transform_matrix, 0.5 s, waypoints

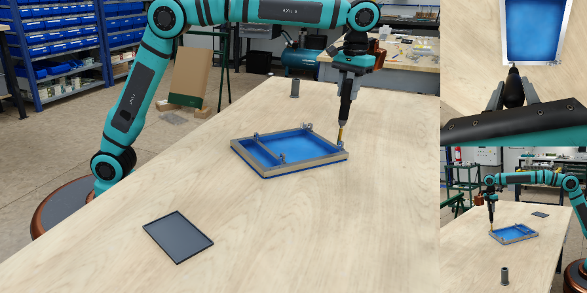R 863 121 208, 0 -1 -100, -82 57 0, 35. Base. Camera 826 -944 518, -30 85 -44, 94 33 0
matrix: -0.569 -0.822 -0.005 0.863 -0.822 0.569 -0.009 0.121 0.010 -0.001 -1.000 0.208; gripper: 0.035
base: 0.000 0.000 0.000

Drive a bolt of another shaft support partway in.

matrix: -0.569 -0.822 -0.008 0.863 -0.822 0.569 -0.012 0.122 0.015 -0.001 -1.000 0.202; gripper: 0.000
